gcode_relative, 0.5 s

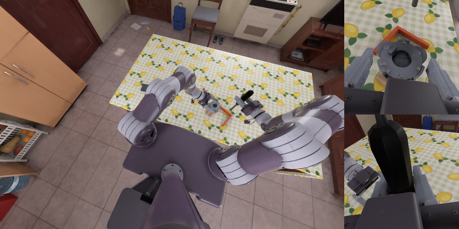R 485 -251 284, 72 65 -25, 66 -75 -2, 39. L 475 -140 118, 2 -87 -50, -100 -2 0, 94. Base. Camera -3 17 907, 35 13 -93, 35 -94 0

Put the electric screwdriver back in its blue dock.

T1 G91 G1 X-9.1 Y-124.6 Z-0.2 A-0.2 B-0.1 C-31.5 S28.5
T2 G91 G1 X-0.5 Y11.6 Z4.5 A0.0 B0.0 C0.0 S94.0
